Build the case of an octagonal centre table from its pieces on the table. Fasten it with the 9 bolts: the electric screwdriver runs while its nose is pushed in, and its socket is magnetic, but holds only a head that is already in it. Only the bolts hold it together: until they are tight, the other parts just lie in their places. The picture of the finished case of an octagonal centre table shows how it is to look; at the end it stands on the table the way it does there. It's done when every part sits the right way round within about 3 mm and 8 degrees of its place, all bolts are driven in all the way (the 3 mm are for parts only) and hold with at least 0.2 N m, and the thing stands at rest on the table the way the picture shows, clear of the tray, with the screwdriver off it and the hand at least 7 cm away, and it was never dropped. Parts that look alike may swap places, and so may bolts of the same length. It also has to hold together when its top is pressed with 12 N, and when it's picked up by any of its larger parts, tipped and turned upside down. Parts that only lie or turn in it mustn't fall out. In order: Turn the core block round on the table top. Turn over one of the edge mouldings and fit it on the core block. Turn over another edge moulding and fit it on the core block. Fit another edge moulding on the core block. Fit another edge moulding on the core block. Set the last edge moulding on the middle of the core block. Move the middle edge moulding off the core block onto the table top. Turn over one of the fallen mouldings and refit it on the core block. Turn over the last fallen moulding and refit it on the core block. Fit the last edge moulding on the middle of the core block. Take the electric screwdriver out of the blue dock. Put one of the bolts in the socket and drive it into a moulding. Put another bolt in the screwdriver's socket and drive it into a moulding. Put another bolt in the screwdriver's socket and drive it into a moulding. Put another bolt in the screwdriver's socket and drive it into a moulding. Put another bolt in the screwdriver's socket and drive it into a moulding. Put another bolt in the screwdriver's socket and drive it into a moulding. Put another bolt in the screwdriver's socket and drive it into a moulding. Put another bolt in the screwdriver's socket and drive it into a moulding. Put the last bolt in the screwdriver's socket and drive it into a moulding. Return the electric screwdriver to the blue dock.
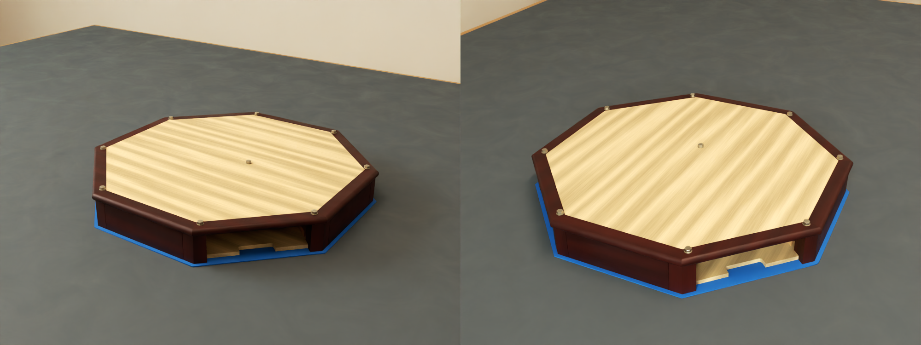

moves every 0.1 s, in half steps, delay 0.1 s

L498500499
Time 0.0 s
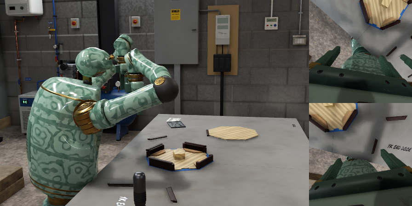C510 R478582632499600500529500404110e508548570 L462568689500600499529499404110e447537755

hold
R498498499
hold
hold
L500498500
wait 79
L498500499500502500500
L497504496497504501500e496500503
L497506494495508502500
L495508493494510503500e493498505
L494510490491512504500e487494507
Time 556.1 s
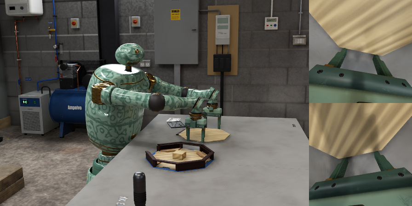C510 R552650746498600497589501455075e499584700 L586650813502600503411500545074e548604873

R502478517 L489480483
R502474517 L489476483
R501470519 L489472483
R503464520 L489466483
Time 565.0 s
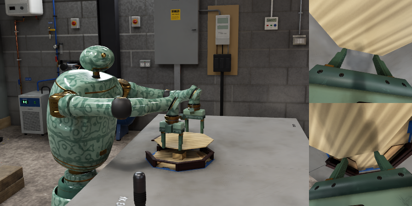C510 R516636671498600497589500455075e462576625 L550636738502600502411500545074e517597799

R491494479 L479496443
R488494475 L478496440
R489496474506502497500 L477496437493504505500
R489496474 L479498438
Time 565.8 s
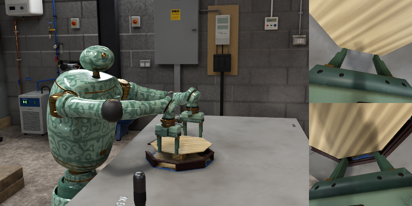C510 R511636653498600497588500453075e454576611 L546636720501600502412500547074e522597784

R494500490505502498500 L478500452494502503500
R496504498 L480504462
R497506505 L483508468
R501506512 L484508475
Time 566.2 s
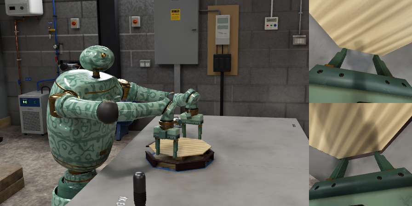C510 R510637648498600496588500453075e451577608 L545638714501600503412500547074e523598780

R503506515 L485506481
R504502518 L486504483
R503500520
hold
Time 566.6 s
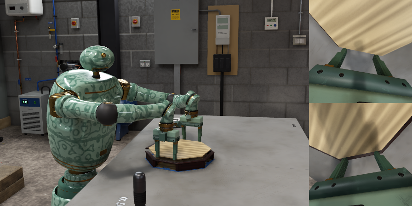C510 R509639647497600496588501453075e451578608 L544640713501600503412500547074e523599780

hold
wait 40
R502496517 L485498481
R499498515 L484498480
R497498514 L482496479e499512490
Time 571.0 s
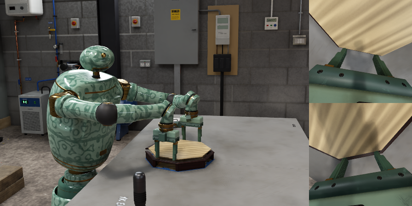C510 R509639647497600496588501453075e451578607 L544640713501600503412500547074e523599779

R499498515508500498500 L482496479
R500496516 L484496480
hold
L486496483
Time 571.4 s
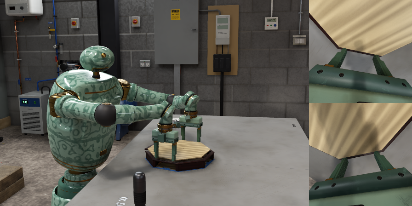C510 R508639646498600497588501453075e450578606 L543640712501600503412500547074e523600778

R503496520
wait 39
R503498520 L486498483
hold
R503500520 L486500483
R503502520 L486502483
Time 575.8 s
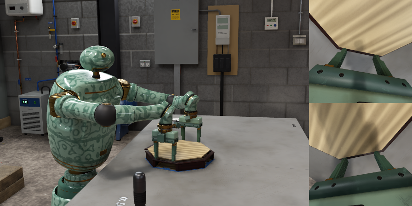C510 R508640646498600497588501453075e450578606 L543640712501600503412500547074e523600778

R505502521 L486502483
R505502521 L486502483
hold
R503500520 L486498483
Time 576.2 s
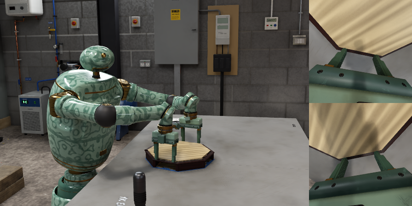C510 R508641646497600497588501453075e450579607 L543641712501600503412500547074e522601779

hold
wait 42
L488496484
R502496513 L491496491
R501496503 L496496498
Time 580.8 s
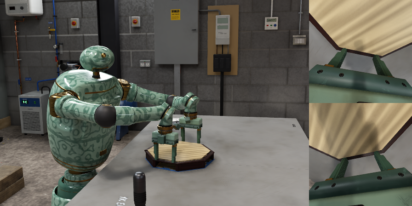C510 R508641646498600497588501453075e450579606 L543641712501600503412500547074e522601779

R499498493 L501496507
R498498483 L504498514
R497490485 L505490512
R497478496501500498460 L502476505
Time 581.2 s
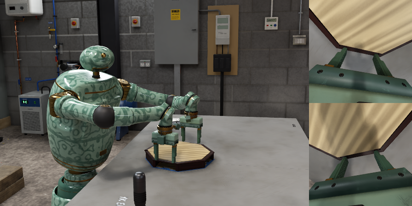C510 R508640643498600500588501453075e448579604 L544640714500600500412500547074e522601781

R493472510501500498460 L501458503
R488472523500500500460 L500444500
R483480541500500500460 L500438500
R475492559500500500467 L500436500
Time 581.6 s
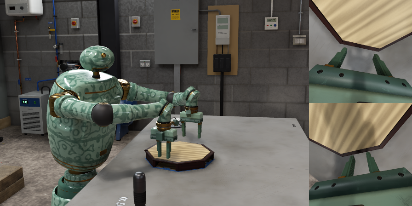C510 R506635646499600500588501453019e448576605 L544631714500600500412500547074e524593781

R474498565 L499436502
R474498565 L499436502
R475498566 L500450500
R476498565 L497466501
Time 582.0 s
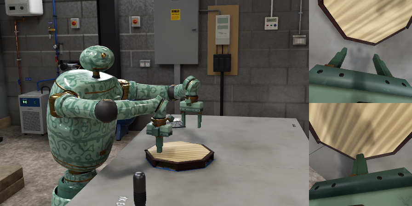C510 R500635662499600500588500453000e452573609 L544617714500600499412500547074e525583781

R475500566502500501500 L497482501
R475500566
R474500565
R472498564
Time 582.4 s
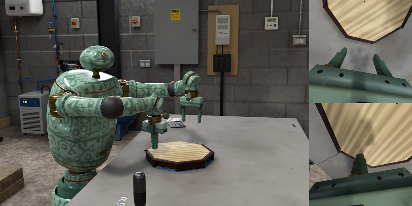C510 R496635675499600500588501453000e457572616 L544615714500600500412500547074e525582781

R473498567
R474500570
R473500567
R475500564
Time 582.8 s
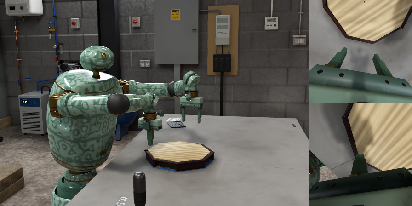C510 R490635690499600500588501453000e462569625 L544615714500600500412500547074e525582781

R480500550
R486500534
R492500519
hold
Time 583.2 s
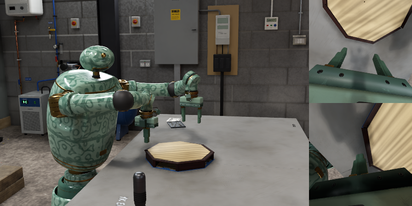C510 R486635699499600500588501453000e465569631 L544615714500600500412500547074e525582781

hold
hold
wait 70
R499504502
R502510501
